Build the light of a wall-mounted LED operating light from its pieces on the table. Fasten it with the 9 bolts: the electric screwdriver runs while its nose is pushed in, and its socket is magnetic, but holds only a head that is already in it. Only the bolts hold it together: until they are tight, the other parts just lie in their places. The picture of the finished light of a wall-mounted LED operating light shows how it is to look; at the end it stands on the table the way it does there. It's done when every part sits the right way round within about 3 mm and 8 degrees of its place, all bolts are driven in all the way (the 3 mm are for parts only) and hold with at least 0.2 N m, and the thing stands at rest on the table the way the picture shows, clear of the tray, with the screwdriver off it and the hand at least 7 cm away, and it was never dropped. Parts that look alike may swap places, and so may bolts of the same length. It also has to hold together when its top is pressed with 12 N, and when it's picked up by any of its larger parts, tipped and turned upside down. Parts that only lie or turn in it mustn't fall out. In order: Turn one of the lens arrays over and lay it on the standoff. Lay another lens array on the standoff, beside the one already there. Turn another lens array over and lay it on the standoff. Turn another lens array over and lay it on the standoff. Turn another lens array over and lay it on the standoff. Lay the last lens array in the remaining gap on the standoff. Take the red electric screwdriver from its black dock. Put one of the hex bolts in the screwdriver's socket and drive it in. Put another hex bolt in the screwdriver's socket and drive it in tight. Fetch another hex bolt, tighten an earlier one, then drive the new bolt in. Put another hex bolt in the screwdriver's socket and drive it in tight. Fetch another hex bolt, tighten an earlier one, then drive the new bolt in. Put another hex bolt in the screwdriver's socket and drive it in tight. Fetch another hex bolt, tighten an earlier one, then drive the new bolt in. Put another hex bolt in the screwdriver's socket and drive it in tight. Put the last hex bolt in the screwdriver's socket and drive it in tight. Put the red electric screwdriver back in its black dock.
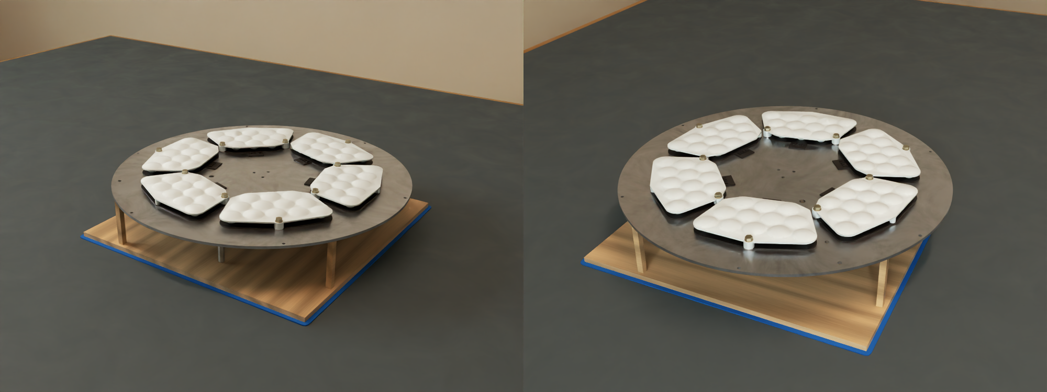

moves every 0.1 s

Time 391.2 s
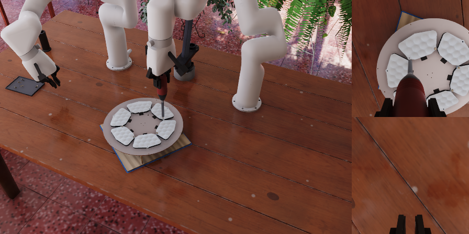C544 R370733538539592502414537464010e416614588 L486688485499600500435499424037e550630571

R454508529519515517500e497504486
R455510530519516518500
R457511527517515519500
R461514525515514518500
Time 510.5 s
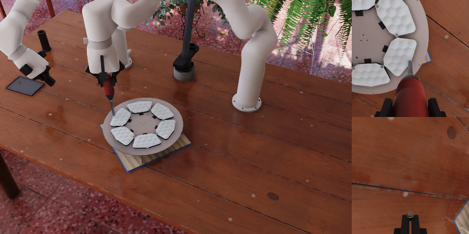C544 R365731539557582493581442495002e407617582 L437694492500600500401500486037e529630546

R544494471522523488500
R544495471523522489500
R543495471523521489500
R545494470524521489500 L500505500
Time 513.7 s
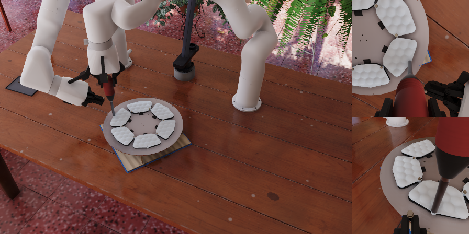C544 R424724501587549506506500400002e413623565 L437695492499600500401500486037e529630547

L500495500
L500493500
L500488500
L500483499
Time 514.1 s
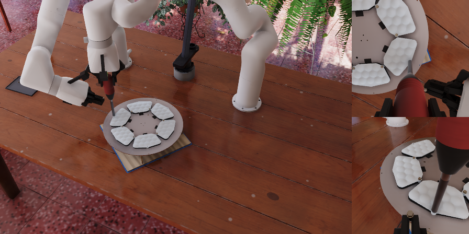C544 R424724501587549506506500400002e413623564 L437692493499600500401499486037e529630547

L500485500
L500491502
L499494502
L499496500
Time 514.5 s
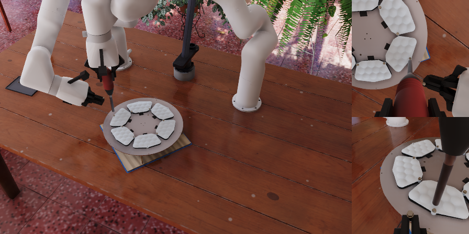C544 R424724501587549506506500400002e413623565 L437688493499600500401499486037e530630546

hold
hold
hold
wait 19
L500495501
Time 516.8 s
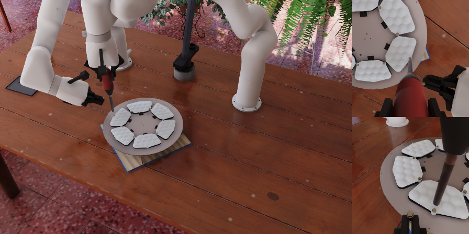C544 R424724501587549506506500400002e413623565 L437688493499600500401499486037e530630546

L500489501
L500478501500501500500
L499469502500503500500
L493465507500508500500
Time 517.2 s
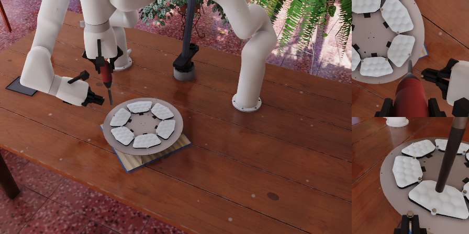C544 R424724501587549506506500400002e413623565 L437678494499600500401499489037e530629544

L487468513500515500500
L484478517500520500500
L483490517500521500500
L488502512501516500500
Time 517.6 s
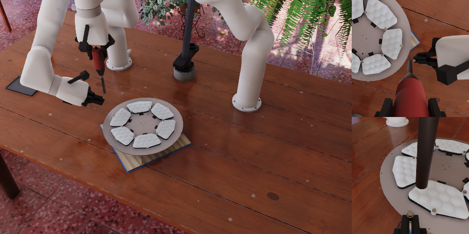C544 R424724501587549506506500400002e413623565 L431670500500600500401500513037e526631539

L492505508501510500500
L497503502
L499502501500501500500
L500500501
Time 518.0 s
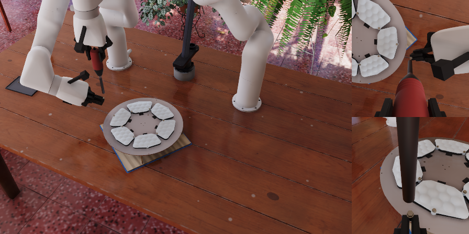C544 R424724501587549506506500400002e413623565 L429672502500600501403500522037e525632539

hold
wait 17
L500502500500499500500
L499506499500497500500
L498508499500497500500
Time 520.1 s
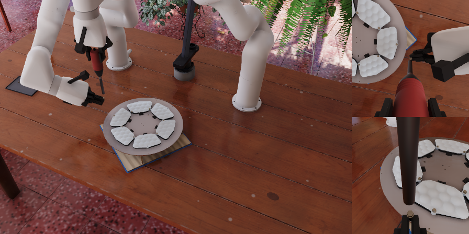C544 R424724501587549506506500400002e413623565 L429673502500600501402500521037e525632539

L499507500e498503505
L499506500
L499505500
L500503499
